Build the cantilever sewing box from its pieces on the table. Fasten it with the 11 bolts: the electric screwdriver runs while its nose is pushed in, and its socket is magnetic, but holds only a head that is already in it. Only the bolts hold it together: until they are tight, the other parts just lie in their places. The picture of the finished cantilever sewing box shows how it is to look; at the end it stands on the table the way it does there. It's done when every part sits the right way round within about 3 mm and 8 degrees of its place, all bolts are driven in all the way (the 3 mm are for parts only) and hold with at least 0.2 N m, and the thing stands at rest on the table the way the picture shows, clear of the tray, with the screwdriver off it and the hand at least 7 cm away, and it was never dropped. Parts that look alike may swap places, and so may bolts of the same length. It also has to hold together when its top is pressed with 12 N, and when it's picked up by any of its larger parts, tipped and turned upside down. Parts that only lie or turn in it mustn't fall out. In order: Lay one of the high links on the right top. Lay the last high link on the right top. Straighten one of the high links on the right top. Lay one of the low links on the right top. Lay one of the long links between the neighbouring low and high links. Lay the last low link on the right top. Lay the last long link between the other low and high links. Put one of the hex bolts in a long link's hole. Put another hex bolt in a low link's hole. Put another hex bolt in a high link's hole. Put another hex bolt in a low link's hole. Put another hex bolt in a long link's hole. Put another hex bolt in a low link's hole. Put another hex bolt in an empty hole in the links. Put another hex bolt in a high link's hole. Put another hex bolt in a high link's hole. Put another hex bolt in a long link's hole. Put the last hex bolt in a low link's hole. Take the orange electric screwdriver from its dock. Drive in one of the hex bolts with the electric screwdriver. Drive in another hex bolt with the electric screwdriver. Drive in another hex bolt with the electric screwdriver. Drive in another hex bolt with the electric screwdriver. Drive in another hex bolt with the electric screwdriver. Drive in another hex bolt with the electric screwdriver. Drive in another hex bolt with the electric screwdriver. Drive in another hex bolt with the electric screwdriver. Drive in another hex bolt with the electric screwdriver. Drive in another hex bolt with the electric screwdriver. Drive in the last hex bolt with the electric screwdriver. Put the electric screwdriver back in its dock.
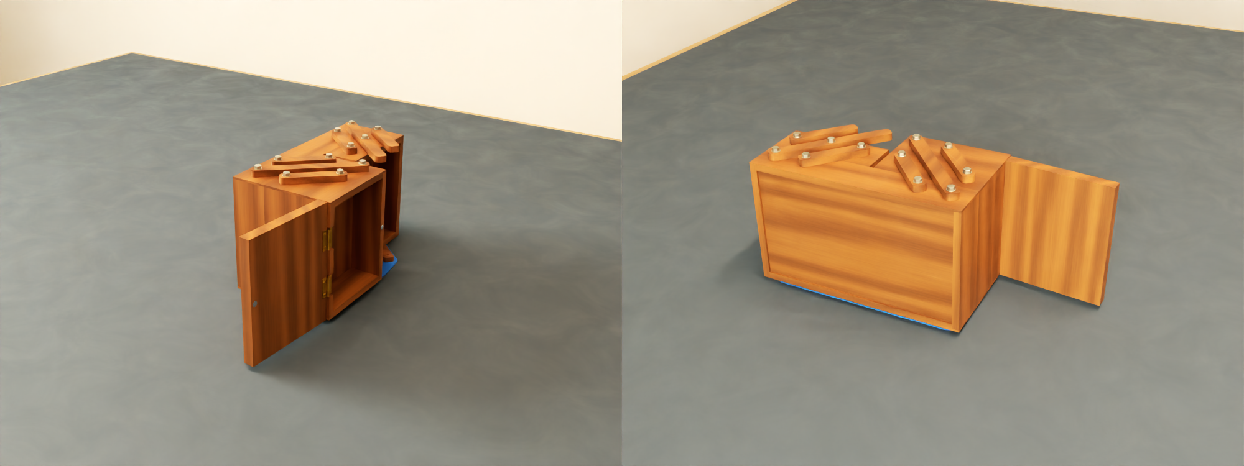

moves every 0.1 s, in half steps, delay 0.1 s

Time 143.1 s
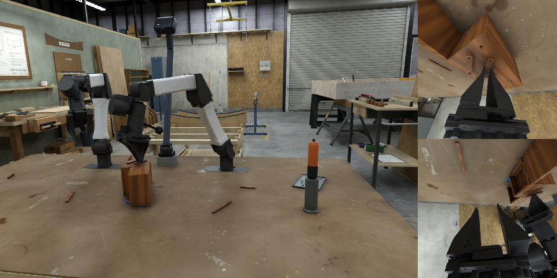C512 R382558518526574438590505544040 L439577505487598484578500437009

L490526501506496499500
L492526495502494498500
L497528488498494496500
L498528482497498494500
L496528482496504496500
L487528489500506500500
L480528494504506504500
L476528496505502507500
L474528494503496506500
L484528482498494502500
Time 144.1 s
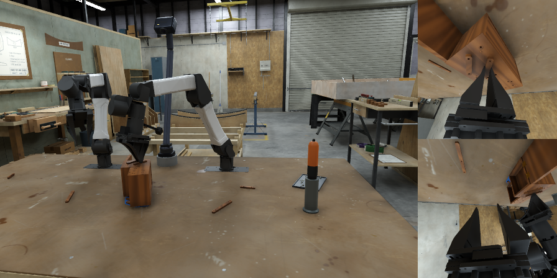C512 R382558518526574438590505544040 L438577504487598484578500437009

L490526473492494497500
L493528469490498497500
L497528472490500495500
L505534488499498490500
L514540503507496487500
L513544509511500487500
L511544511513502489500
L509540509511502489500
L508534505509500491500
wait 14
R494492503
hold
hold
hold
hold
hold
L506514503504500496500
L504484502498500504500
L502470502495500508500
L502468502
L504470502
L508476505496500504500
L507492507500500500500
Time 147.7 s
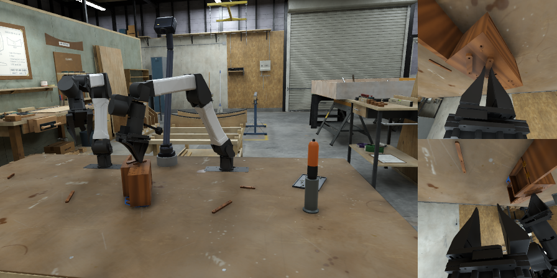C512 R382558518526574438590505544040 L439576505486598483578501437009

L508514505504500496500
L508526505507500493500
L508530505
L504528502
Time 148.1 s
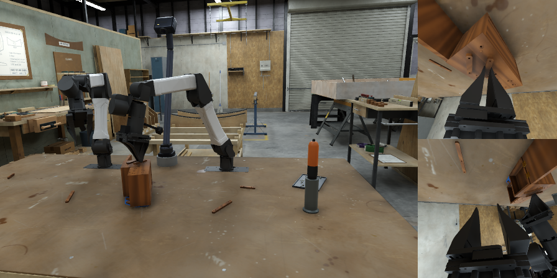C512 R382558518526574438590505544040 L439577505487598484578500437009

L502526500
L499524494503502494500
L499526488501504494500
L495528489
L491528493504506498500
L484528497506502503500
L480528496506498505500
L483526490502494502500
L488526479496492498500
L490526473494496497500
L491528471492500495500
L484528476496504500500
L475528486501506506500
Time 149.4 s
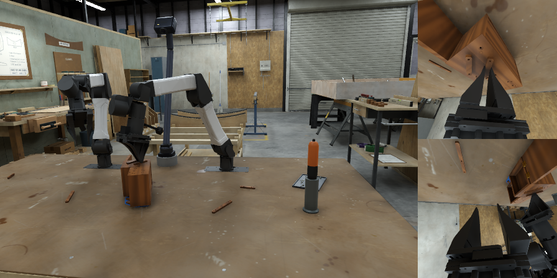C512 R382558518526574438590505544040 L439577504487598483578500437009

L471528493505504509500
L467526493505498511500
L480530496506496503500
L506536501507494491500
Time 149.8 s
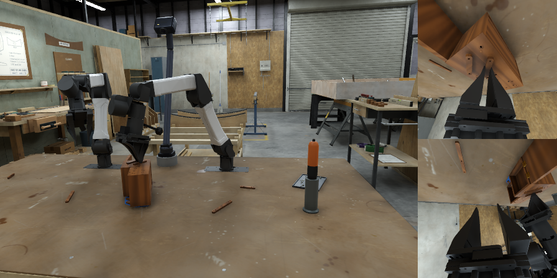C512 R382558517526574438590505544040 L438577505486598484578500437009

L514540503509498487500
L513544509511502487500
L509540509
L507534507509500491500
L506532505
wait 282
R487494509502506502500 L506524505507498493500
R454488522506530501500 L506496503500500500500
R416482534514560501500 L504470502495500506500
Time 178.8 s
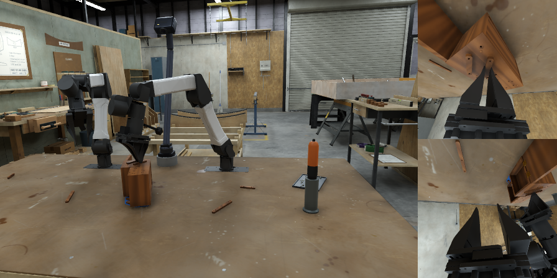C512 R381558518525574438590505543040 L438577505487598484578500437009

R374480540518588500500 L504462502493500507500
R348474540520608500500 L504460504
R338466537514612499500 L511466509500500500500
R344462536512606501500 L515470515507502495500
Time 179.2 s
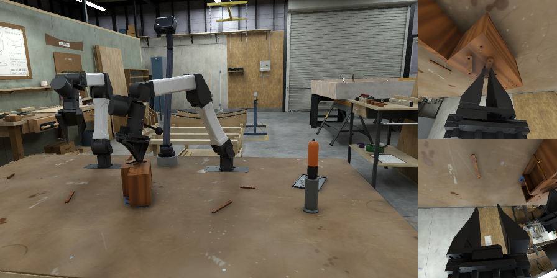C512 R363555521501578438600503506040 L439576505486598483577501437009

R359468531508592501500 L508460525509506493500
R379474527508576499500 L491446529506512499500
R408480520506556499500 L467434531499518506500
R434484514504540498500 L444426539493524515500
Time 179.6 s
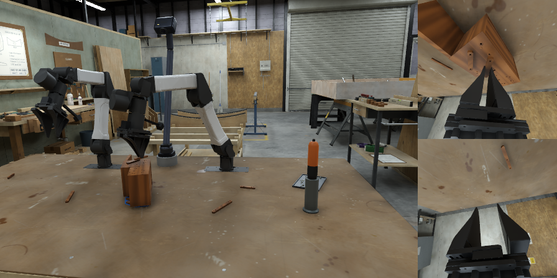C512 R345551524478579443595504468040 L438568506484597483576501436009

R461490508 L425412551485532527500
L414406562481536534500
L399434569483538531500
L392468576486540523500
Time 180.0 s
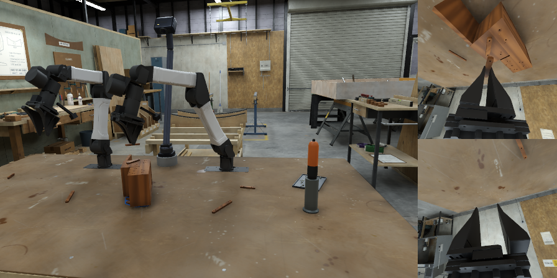C512 R341550525473580446592504461040 L428559513472594480567504426009

L409506590495540508500
L423544595505540492500
L409580576505536490500
L398608557505532488500
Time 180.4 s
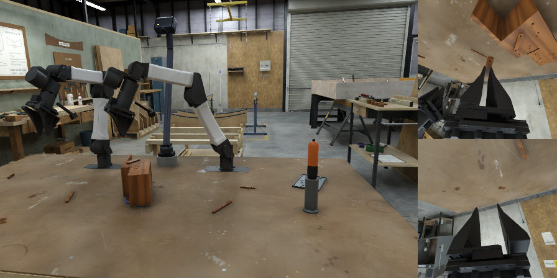C512 R341550525474580446592504460040 L416559527466592484552504415009

L438632559511528473500
L468638559513524465500
L446622541504520480500
L412608522496518498500
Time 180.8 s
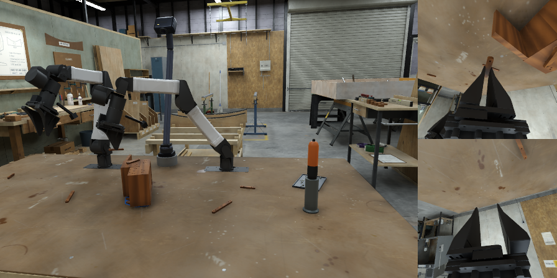C512 R341550525474580446592504460040 L408577534477597491543502410009

L412618520498518504500
L426630521499518506500
L461636527504516498500
L493634529507514491500
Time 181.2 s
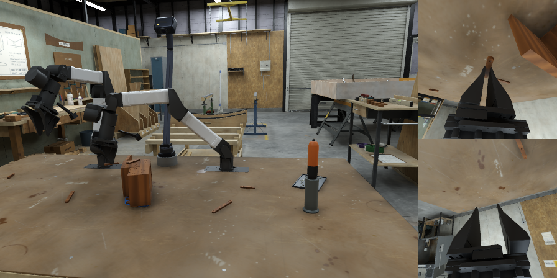C512 R341550525473580446592504460040 L400591538477597492538502407009

L504618524507510489500
L502592518505508492500
L497566512
L497552510502506498500
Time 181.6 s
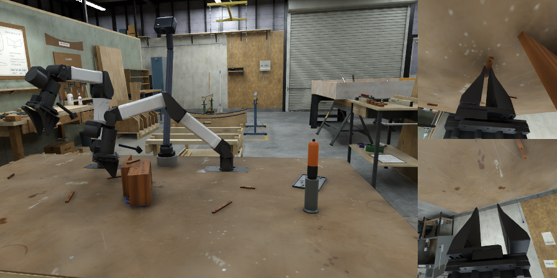C512 R341550525473580446592504460040 L402603540483598495536502407009

L499544510
L499536510
hold
hold
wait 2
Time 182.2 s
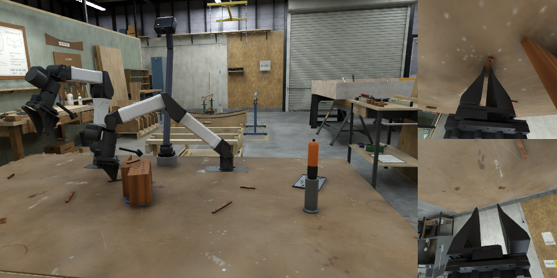C512 R341550525473580446592504460040 L402605540482598495536502407009

hold
hold
hold
hold
hold
hold
hold
hold
hold
hold
hold
hold
hold
L499518506502504500500
L496490500500500504514
L496478498499500506500
L496476496
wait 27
